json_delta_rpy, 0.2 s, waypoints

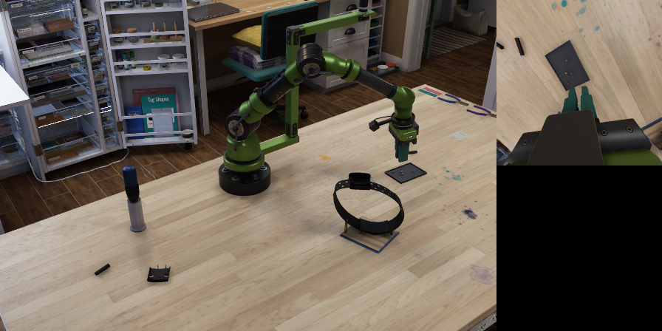R 295 400 855, -5 17 -98, 93 -36 -11, 11. Camera 1307 -844 1757, -72 47 -52, 56 83 -3

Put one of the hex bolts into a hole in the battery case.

{"arm": {"position": {"x": -24.4, "y": 52.9, "z": -40.0}, "rotation": {"roll": -7.7, "pitch": -2.7, "yaw": 19.6}}}
